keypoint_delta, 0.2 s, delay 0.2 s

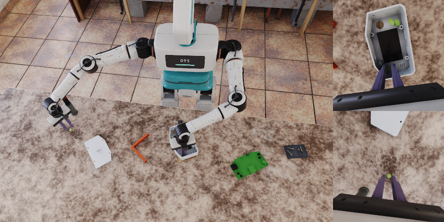R -713 1378 787, 0 100 1, -66 1 -75, 23. L -7 1373 590, 0 100 -1, 97 0 23, 19. Base. Camera 2176, -6 84 54, 100 7 0

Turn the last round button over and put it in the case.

R501517498498501501498501501 L510449493485502514476497512 B500500500
